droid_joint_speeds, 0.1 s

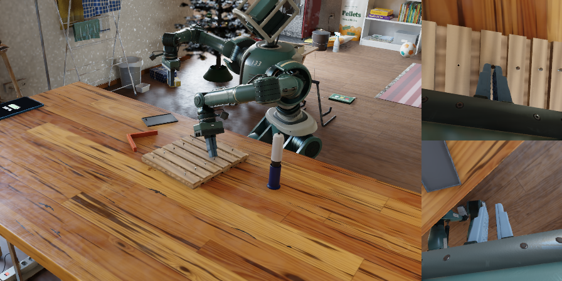R joints 111 68 -99 118 -79 97 -135, 384 -299 891, 0 -1 -100, 7 -100 1, 14. L joints 111 43 -123 116 -96 96 -3, 404 287 805, 1 52 -85, 95 26 18, 6. Torso joints 244. Base. Camera 965 1601 1592, -34 -82 -45, -93 38 2

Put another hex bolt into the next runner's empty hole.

[0.00, 0.00, 0.00, 0.00, 0.00, 0.00, 0.00, 0.87, 0.00, 0.00, 0.00, 0.00, 0.00, 0.00, 0.00, 1.00, 0.000, 0.000, 0.000, 0.00]
